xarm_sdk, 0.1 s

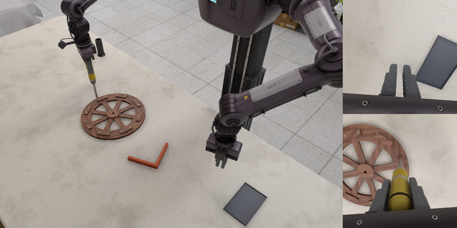R 463 -468 967, 2 2 -100, -30 -95 -2, 29. L 407 259 892, 0 0 -100, -35 94 0, 9. Base. Camera 950 569 1739, -50 -51 -70, -71 70 -1
right.set_servo_cartesian([462.8, -468.4, 966.9, -178.6, -0.6, -17.3])
right.set_gripper_position(227)
left.set_servo_cartesian([406.9, 258.7, 892.1, 179.7, 0.0, -159.6])
left.set_gripper_position(72)
base.move(0.0, 0.0, 0.0)

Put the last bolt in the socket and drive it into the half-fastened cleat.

right.set_servo_cartesian([461.1, -469.5, 967.5, -178.2, -1.3, -17.3])
right.set_gripper_position(1)
left.set_servo_cartesian([406.5, 258.8, 892.4, 179.8, 0.0, -159.6])
left.set_gripper_position(74)
base.move(0.0, 0.1, 0.0)
